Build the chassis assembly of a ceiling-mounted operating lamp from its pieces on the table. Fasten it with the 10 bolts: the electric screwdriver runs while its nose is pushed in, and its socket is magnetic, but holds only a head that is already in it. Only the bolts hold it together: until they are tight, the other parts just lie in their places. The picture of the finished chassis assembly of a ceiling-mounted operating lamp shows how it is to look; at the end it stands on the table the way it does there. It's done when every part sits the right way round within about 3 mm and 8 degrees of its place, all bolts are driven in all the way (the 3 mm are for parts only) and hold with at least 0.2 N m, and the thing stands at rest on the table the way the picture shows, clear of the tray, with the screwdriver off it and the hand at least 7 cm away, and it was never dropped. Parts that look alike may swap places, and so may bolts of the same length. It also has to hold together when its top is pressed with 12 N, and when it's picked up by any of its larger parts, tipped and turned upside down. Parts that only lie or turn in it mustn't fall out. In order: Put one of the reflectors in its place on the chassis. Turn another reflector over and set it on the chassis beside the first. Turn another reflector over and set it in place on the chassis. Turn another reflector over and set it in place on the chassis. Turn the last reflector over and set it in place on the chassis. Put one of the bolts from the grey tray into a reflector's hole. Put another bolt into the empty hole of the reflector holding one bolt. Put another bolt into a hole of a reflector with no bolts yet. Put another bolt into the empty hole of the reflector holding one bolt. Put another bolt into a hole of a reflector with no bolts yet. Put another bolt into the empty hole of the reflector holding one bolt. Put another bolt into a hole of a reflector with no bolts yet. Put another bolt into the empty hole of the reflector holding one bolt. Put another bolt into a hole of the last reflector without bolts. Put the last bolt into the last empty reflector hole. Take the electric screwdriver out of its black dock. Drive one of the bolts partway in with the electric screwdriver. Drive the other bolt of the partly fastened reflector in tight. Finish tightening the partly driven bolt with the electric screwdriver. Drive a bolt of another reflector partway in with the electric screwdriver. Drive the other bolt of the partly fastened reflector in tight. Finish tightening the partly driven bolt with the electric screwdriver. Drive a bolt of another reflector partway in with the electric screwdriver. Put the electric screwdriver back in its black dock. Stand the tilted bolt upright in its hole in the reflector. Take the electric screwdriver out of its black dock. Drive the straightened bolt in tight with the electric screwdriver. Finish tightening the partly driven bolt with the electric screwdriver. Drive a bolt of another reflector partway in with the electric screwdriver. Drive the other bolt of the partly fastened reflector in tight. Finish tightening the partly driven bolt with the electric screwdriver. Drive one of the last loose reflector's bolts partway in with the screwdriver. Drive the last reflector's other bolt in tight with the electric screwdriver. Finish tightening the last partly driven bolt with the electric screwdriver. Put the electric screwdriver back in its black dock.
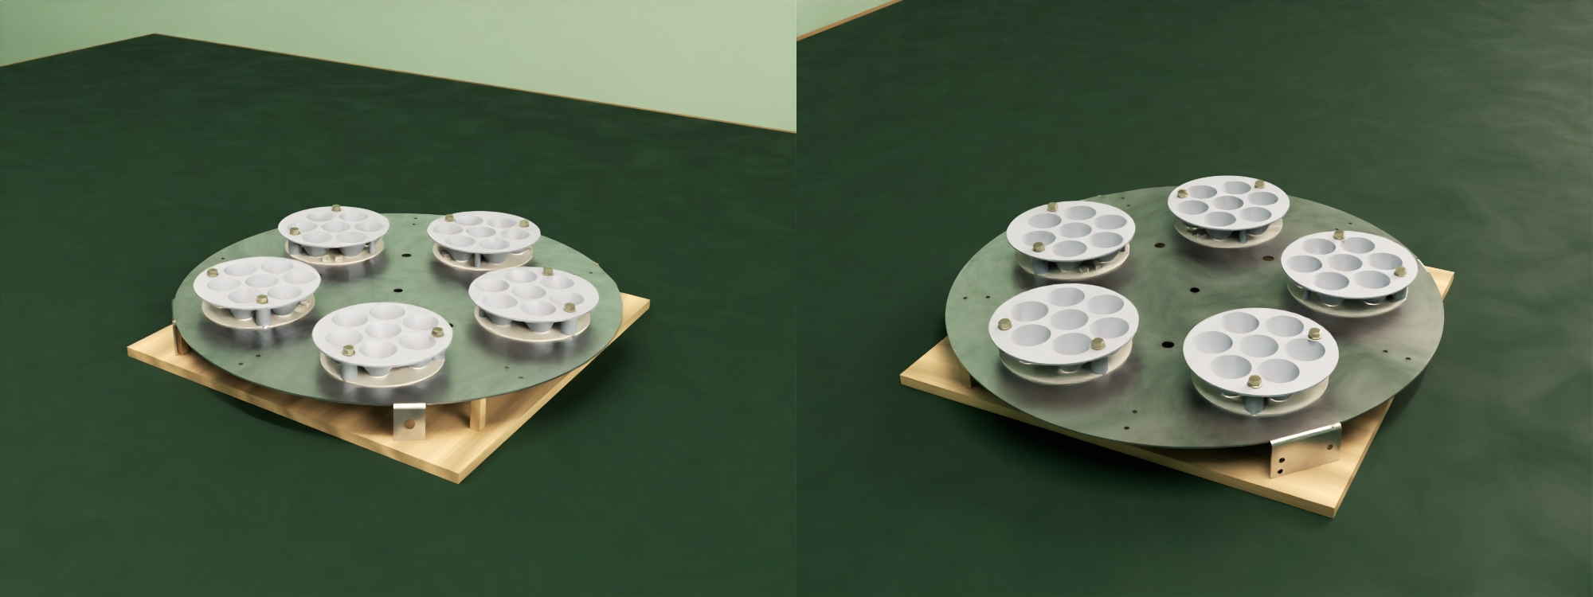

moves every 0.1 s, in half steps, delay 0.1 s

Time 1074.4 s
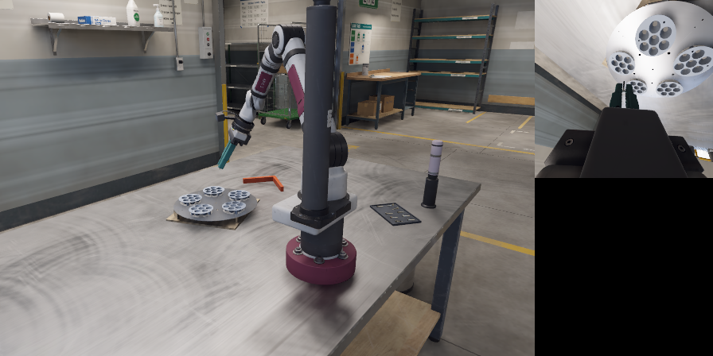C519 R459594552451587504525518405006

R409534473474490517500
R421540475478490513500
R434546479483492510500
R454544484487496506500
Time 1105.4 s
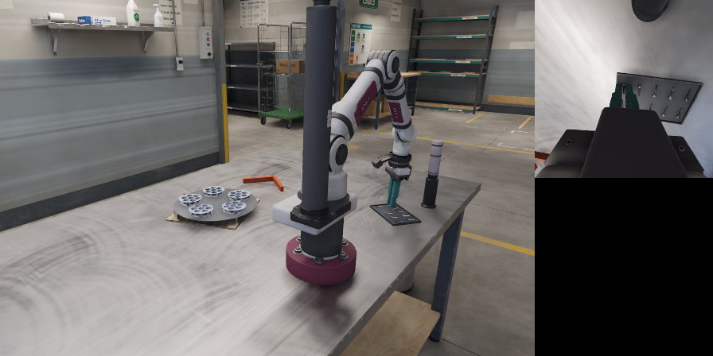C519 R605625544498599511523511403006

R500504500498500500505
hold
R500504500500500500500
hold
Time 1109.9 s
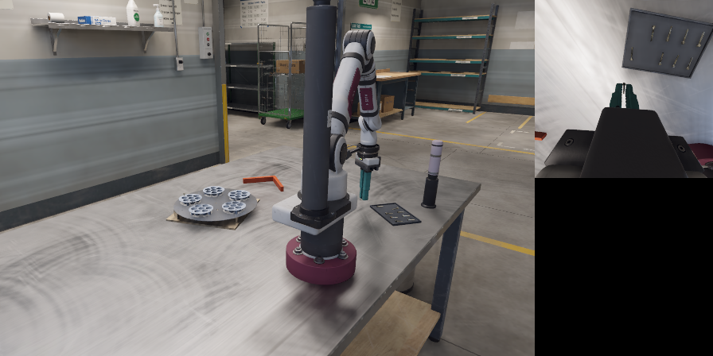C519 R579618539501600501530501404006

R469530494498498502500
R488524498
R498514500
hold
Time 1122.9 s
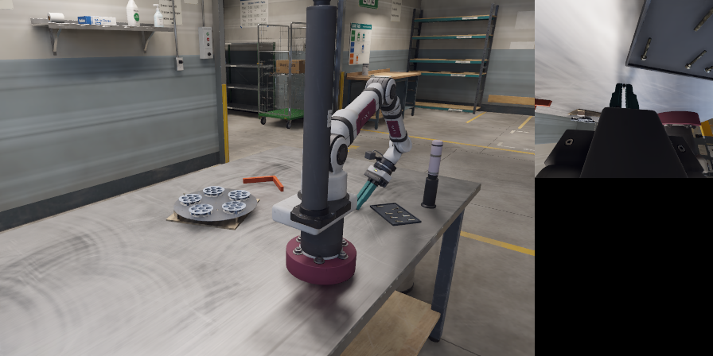C519 R573624538443579478535499406006

R485466506506490501500
R466462510514478504500
R448464513523466507500
R427468516531454508500
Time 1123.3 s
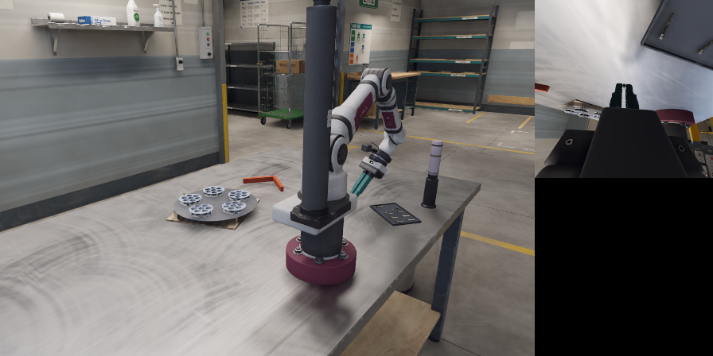C519 R568617539444580478546507412006

R411472518537444511500
R405478519539440513500
R403482519538440515500
R401480515540440516500
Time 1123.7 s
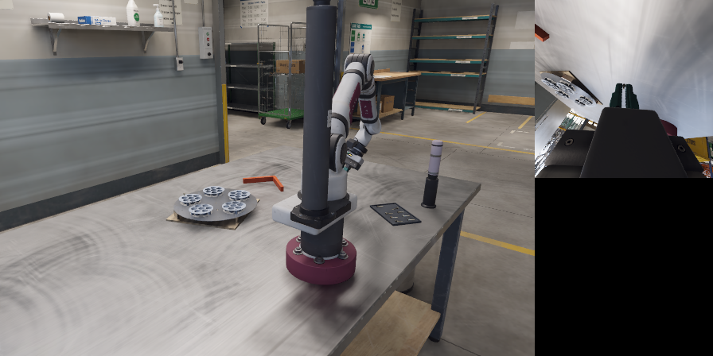C519 R549612543447582477575532443006

R400480511540440518500
R400484509538440517500
R400486509536440517500
R398486506536442519500
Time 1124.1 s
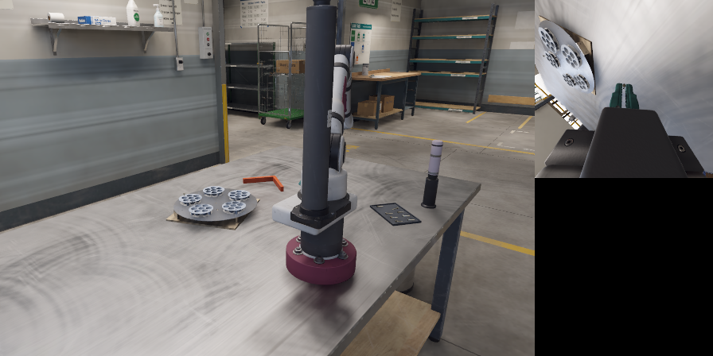C519 R528608545448582477585551492006

R397486504537442521500
R397488502537442521500
R395490500535442523500
R395492498535442523500
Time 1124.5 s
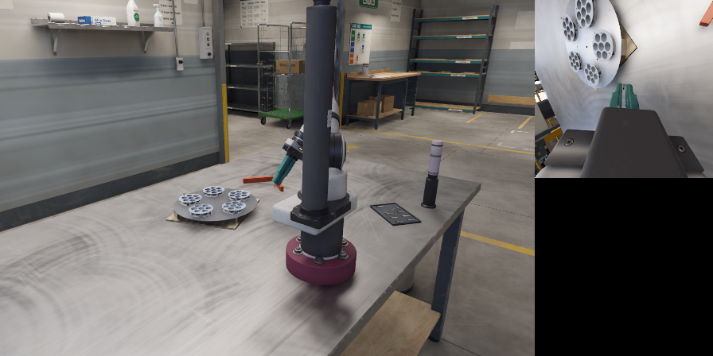C519 R506606546447581475570558542006

R398494494535444523500
R398492490533444525500
R399492488533444525500
R399494486533444527500
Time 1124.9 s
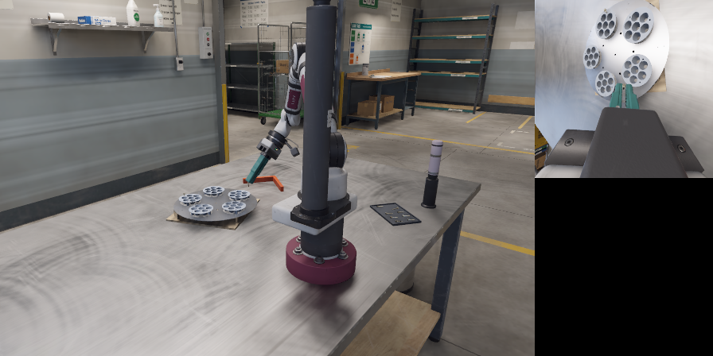C519 R484604544445579472534552578006

R401494485533446527500
R399496482532446529500
R400498480532446531500
R398502476532446531500
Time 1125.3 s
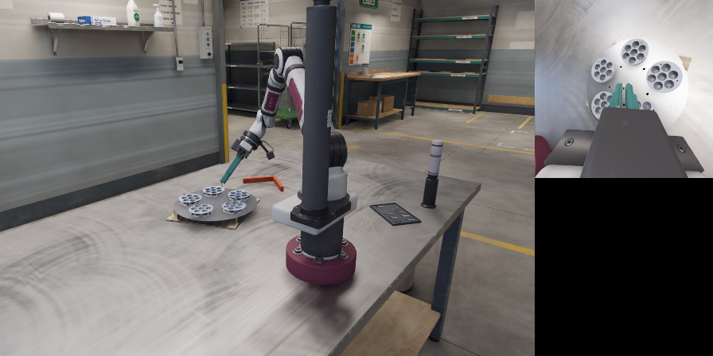C519 R463603540443575467489533594006

R401508474530448530500
R414514476526456528500
R432520481521466523500
R453524488514476516500
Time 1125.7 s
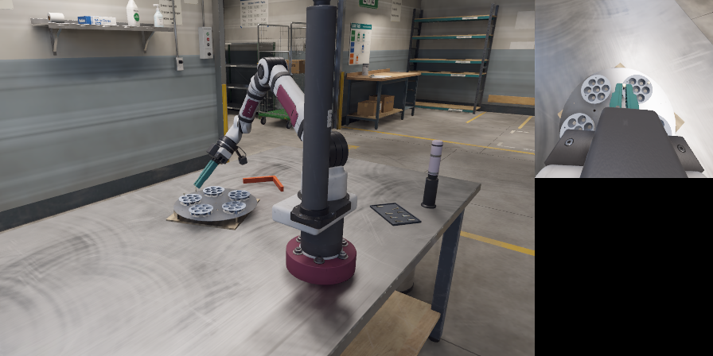C519 R443605534442571461452509587006

R473526494509486511500
R488522498
R498516500502500502500
hold
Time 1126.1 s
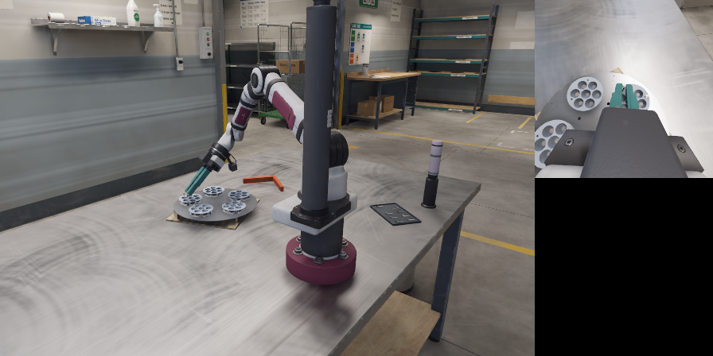C519 R438610533441569459443501582006

hold
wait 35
R500502500
R500506498
R501508496
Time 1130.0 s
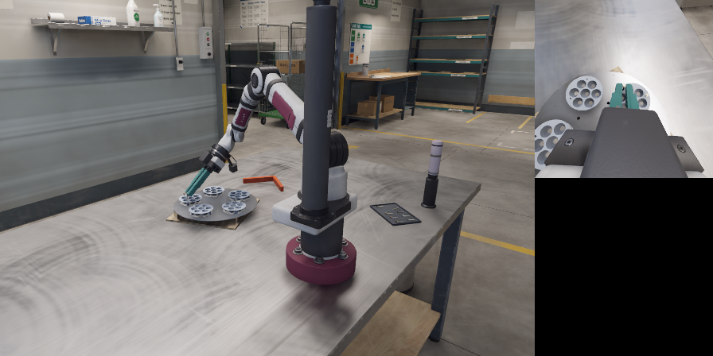C519 R438611533441569459444501583006

R500506498
R500504500
hold
hold
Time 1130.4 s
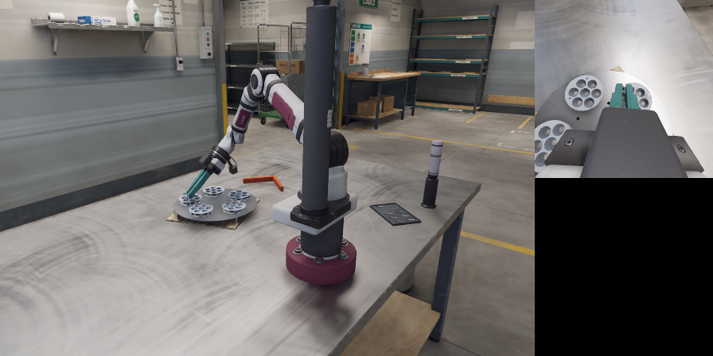C519 R438612533441569459444501583006

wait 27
R500502500
R500504500
R500506500
hold
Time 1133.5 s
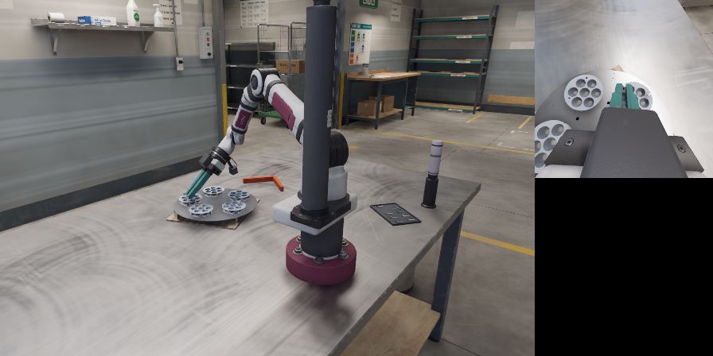C519 R438613533441569459444501583006

R500504500
R500502500
hold
hold
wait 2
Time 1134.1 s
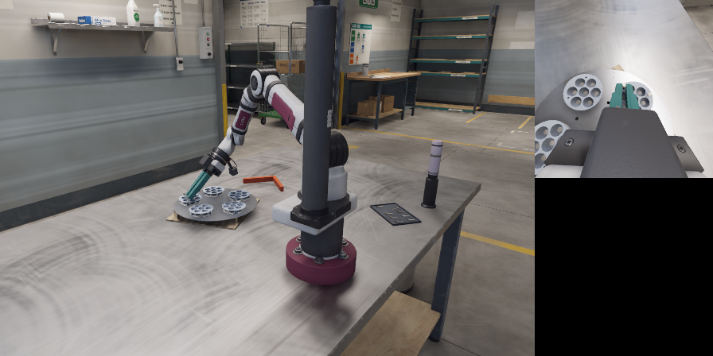C519 R438613533441569459444501583006

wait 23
R500502500
R500504500
R500504500
R500504500500500500507
hold
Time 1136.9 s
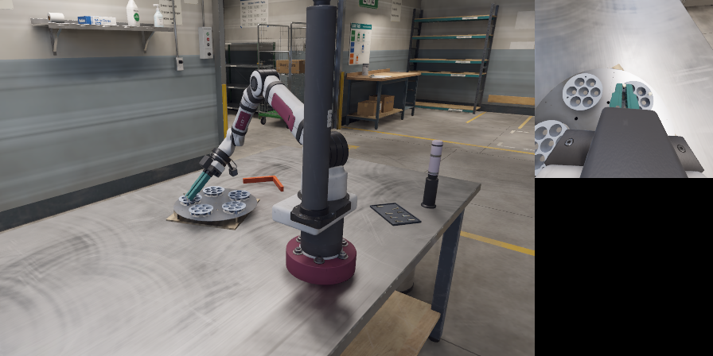C519 R438614533441569459444501583006

hold
hold
hold
hold
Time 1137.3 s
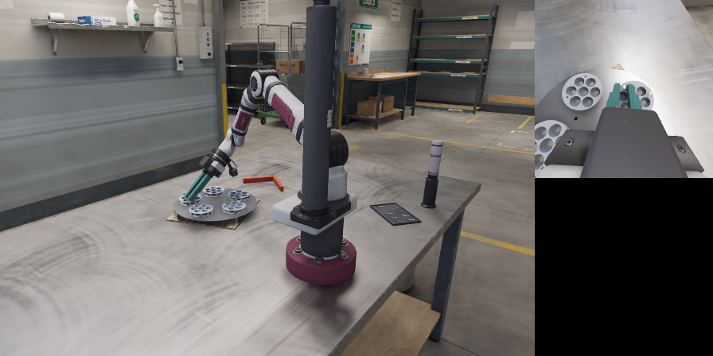C519 R438614533441569459444501583013

hold
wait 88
R500498500
R500494500
R502486502
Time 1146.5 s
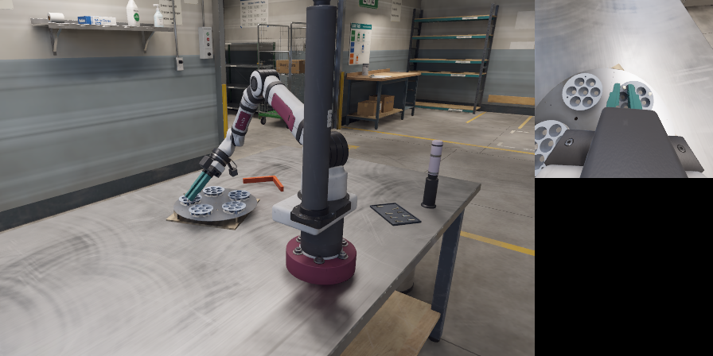C519 R438614533441569459444501583013

R505478505502500498500
R519472511504502499500
R536470521508504499500
R556476530512506498500
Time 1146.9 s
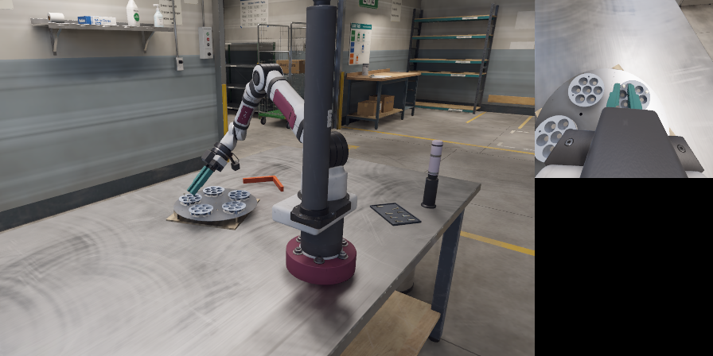C519 R441609534441571461445499583013

R576482535517508496500
R590490538517508494500
R595496541517508492500
R596500539517510490500
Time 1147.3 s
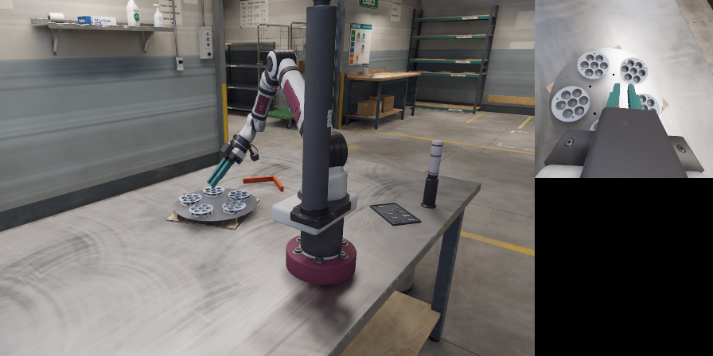C519 R458605542440576474450490586013

R598500534518510488500
R603502530518508488500
R607504527516506488500
R610506523514508486500
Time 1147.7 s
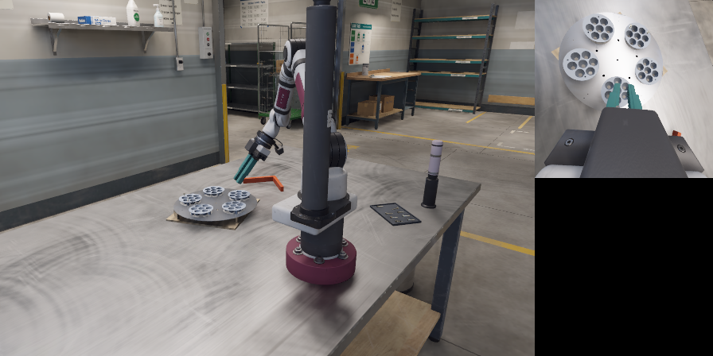C519 R479605550444582488455482587013

R608508521512508485500
R608508519512506484500
R609508515510506483500
R608508511510506483500
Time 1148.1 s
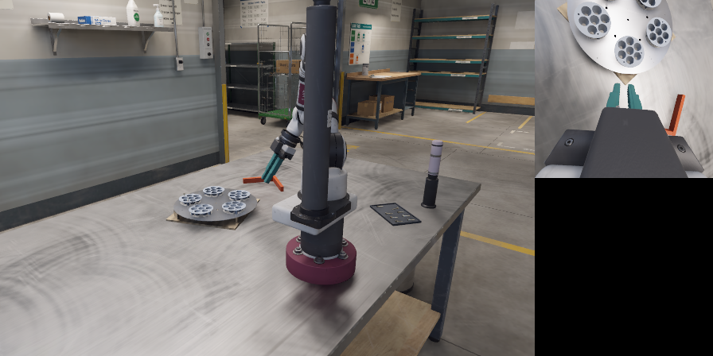C519 R503607554452588499458477588013

R608508509508506483500
R606508504506506483503
R607506500506506483500
R608506494505506480500
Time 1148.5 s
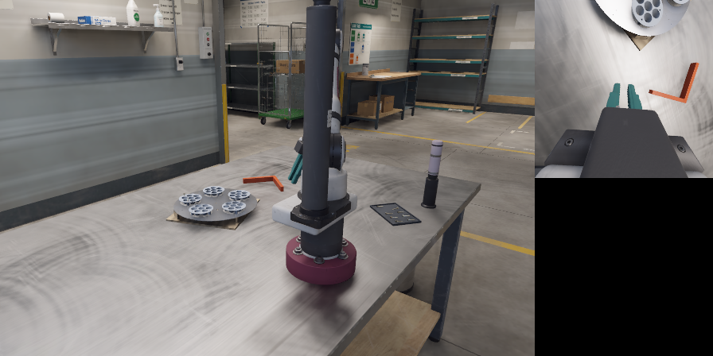C519 R525608556461592507460476588014

R608508490502506482495
R609510489500506482500
R607510486500506482500
R607512482498506482500
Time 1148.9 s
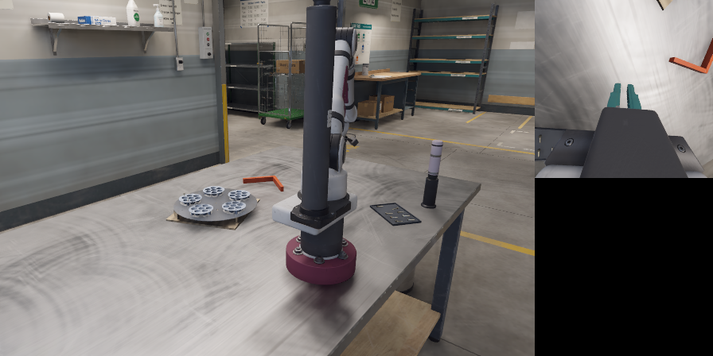C519 R548609554472596511461479590011

R610514479496506481500
R608514474496506481500
R607516470494506483500
R604516464492504483500
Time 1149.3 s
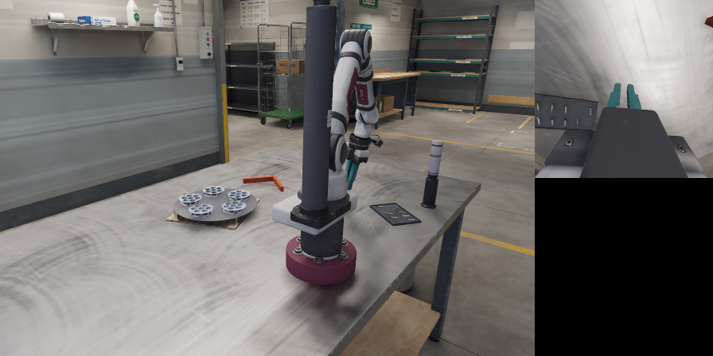C519 R571612549484598511463484592011

R602516461492504483500
R598516461492504485500
R592520464490506486500
R579524468489504488500
